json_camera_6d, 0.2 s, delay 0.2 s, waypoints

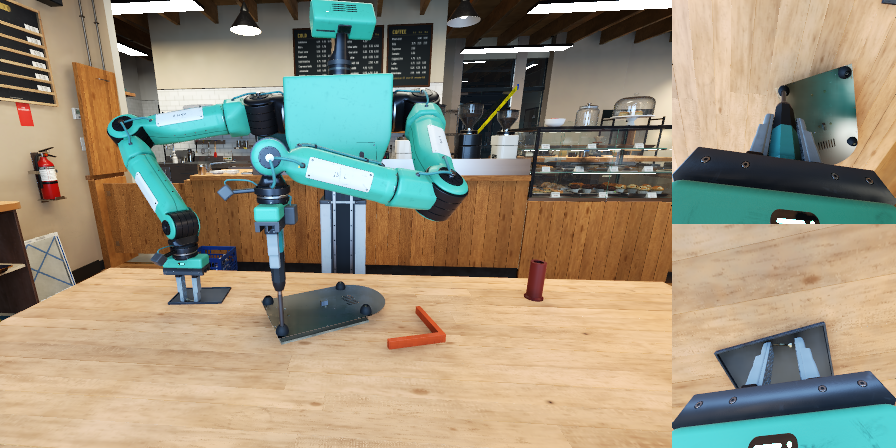R -410 204 911, 1 97 24, -100 -1 8, 29. L -122 72 671, 2 97 25, 7 -26 96, 28. Base. Camera 431, -1 -97 -24
{"right": {"position": [-0.410, 0.204, 0.911], "rotation": [-0.084, 0.238, -0.968, -0.996, -0.012, 0.084], "gripper": 0.029}, "left": {"position": [-0.122, 0.072, 0.671], "rotation": [-0.997, 0.000, 0.072, 0.070, -0.255, 0.964], "gripper": 0.028}, "base": [0.000, 0.000, 0.000]}

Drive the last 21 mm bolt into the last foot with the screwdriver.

{"right": {"position": [-0.410, 0.205, 0.910], "rotation": [-0.085, 0.238, -0.968, -0.996, -0.012, 0.084], "gripper": 0.026}, "left": {"position": [-0.122, 0.076, 0.672], "rotation": [-0.997, -0.005, 0.076, 0.074, -0.252, 0.965], "gripper": 0.000}, "base": [0.000, 0.000, 0.000]}
